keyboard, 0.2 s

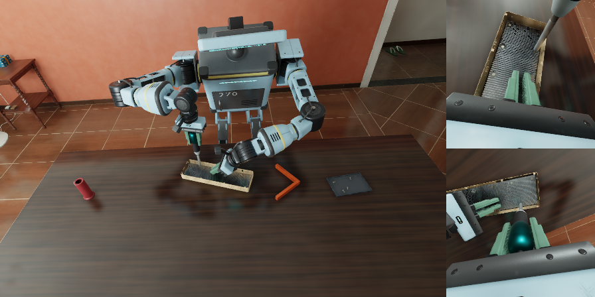R -177 719 796, 0 100 -1, -96 1 26, 34. L -109 859 752, -69 70 19, 27 0 96, 8. Base. Camera 887, -6 69 72, 100 8 0

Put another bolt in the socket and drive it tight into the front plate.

R> f1 x14
